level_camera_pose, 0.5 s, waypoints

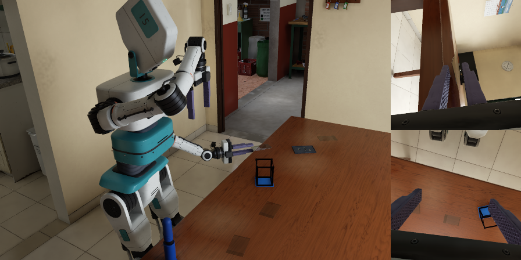R -10 525 1359, 0 100 0, 45 0 89, 128. L 262 940 1808, 98 -1 22, -1 -100 0, 24. Base. Camera 1700, -2 41 91, 100 5 0
R497631590500600500545500589128 L565735702598499522499400500024 B500500500

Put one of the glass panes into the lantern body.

L566735702598500521500400500000
